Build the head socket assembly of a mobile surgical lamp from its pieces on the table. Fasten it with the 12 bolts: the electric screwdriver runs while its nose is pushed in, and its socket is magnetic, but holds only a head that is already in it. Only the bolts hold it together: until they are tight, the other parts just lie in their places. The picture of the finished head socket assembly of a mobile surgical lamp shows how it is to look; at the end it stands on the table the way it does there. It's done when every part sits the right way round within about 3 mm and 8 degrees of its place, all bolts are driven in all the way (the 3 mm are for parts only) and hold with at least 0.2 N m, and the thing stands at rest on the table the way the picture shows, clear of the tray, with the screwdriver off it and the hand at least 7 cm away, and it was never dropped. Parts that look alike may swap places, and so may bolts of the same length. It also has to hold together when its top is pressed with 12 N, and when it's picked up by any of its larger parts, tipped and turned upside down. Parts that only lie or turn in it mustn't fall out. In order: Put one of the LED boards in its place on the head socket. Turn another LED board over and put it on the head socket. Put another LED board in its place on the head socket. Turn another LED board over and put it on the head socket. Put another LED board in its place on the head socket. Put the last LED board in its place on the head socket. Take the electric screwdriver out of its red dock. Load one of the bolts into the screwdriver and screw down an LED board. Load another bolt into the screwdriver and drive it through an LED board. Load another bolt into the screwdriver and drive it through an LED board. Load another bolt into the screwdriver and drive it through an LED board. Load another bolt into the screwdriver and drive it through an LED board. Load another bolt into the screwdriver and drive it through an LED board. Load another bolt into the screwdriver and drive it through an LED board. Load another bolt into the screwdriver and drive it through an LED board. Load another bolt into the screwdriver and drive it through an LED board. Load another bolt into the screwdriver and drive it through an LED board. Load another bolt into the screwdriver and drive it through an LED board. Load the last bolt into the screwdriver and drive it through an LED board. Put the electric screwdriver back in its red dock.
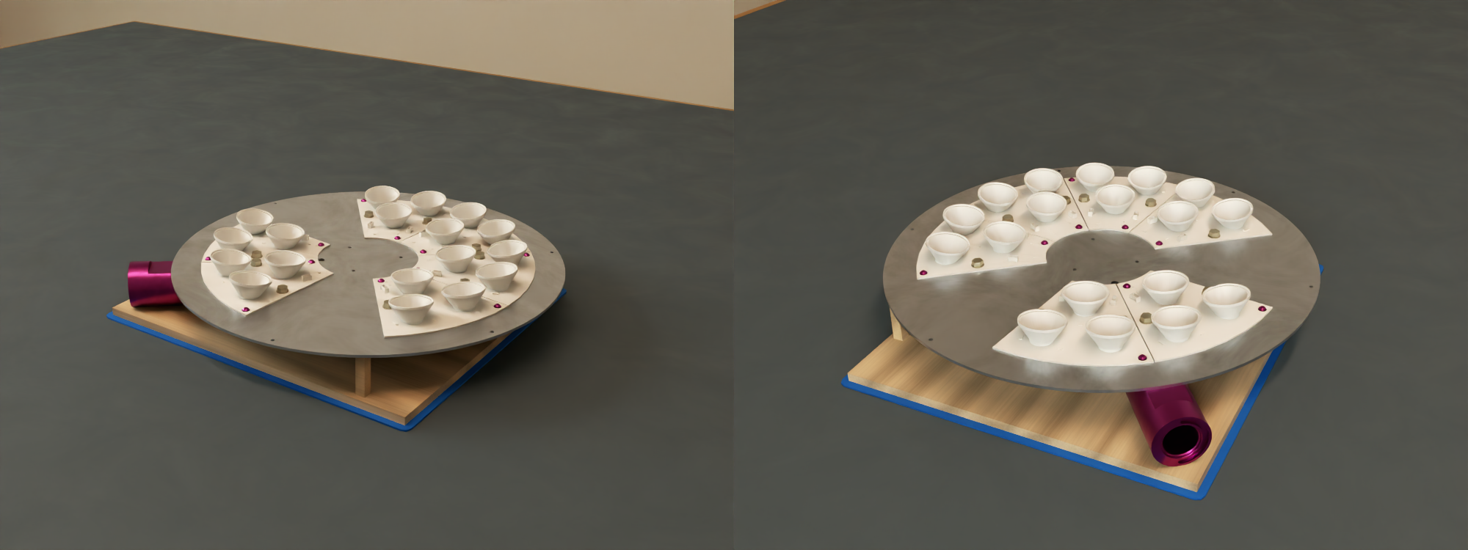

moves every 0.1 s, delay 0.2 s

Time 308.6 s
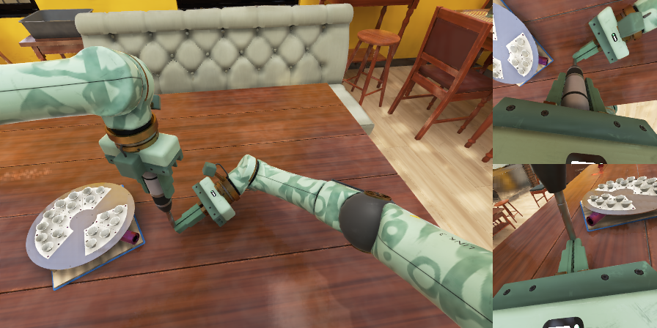C546 R459627320421530446444503583001e549583300 L460592320497600502592504461032e398531283 E492546

L501500499500529499500
L501499499500530500500
L501499500500523500500
L500499500500511499500
hold
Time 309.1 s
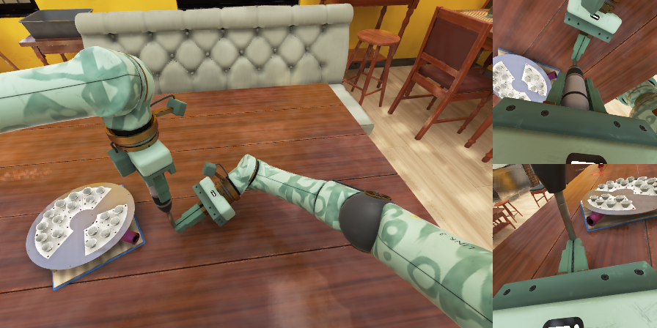C546 R459627320421530446444503583002e549583300 L461592320498600503561504421032e397535283 E492546

hold
L501499499
hold
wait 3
R500499499500500500518
R500500499
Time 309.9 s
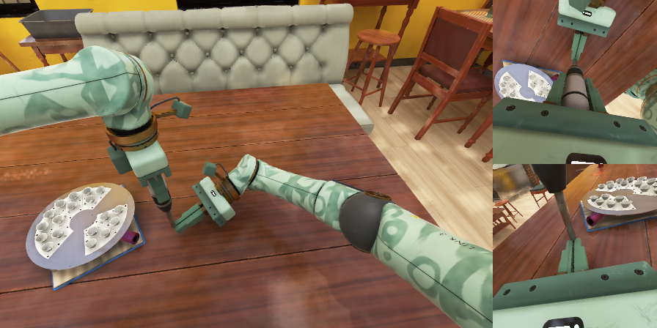C546 R459627320421530446444503583002e549583300 L460592320499600503553503415032e397536283 E492546

hold
hold
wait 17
R500499500
R502498501 L499496499500499500500
R506497502499501499500 L497494499500497500500
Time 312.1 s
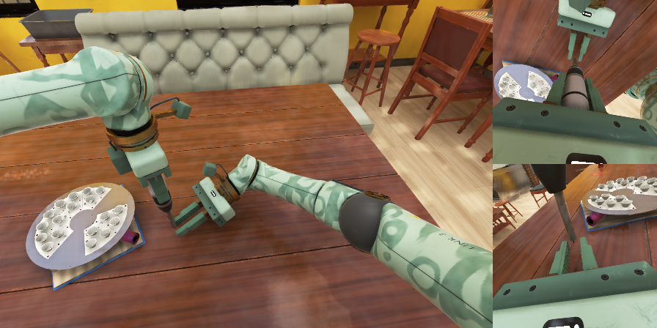C546 R459627320421530446444503583020e549583300 L461592320499600503553503416032e397537283 E492546

R512495505496503495500 L489492500500492500500e493490495
R519492507493505491500 L480492500500485501500
R527492509488508484500 L469493500500476501500
R536493509483512477536 L460495500500469500500
R543497509479517471500 L455497500500465500500
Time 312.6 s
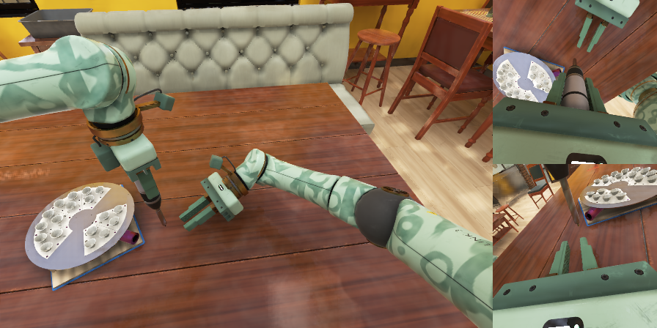C546 R466624323422534448450515585020e556582301 L454589320498600503567503426032e394533280 E492546

R548501510476520468500 L454499500500464500500
R551503510475523468500 L454500500500464500500
R551503510476525468500 L455501500500466501500
R552502511477528468500 L462501500500471501500
R554502511477531468500 L472503500500478501500
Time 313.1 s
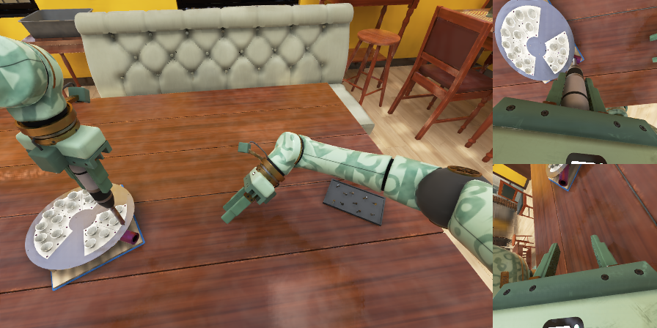C546 R492624328430556457505564576056e579573304 L429589321497600501599503483032e381531267 E492546

R554502511479533469500 L483503500500487501500
R554502511481535470500 L492503500500494500500
R555502512483537471500e525475494 L497501500
R556502512484539472500
R556502512486540474500
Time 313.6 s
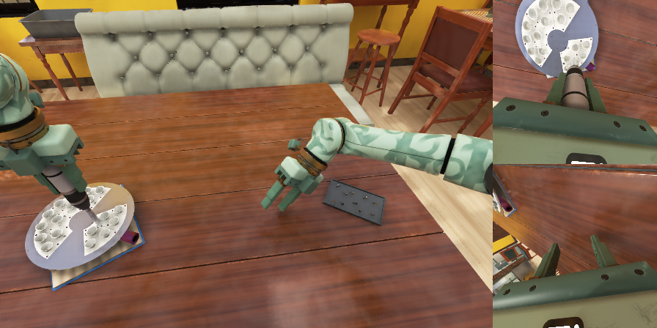C546 R520624333446578470576561522056e596560303 L418591321497600500599503513032e376531261 E492546

R556502512489542475500
R556502512491543477500
R556501512493544478500
R555501513496545480500
R555501513498546481500
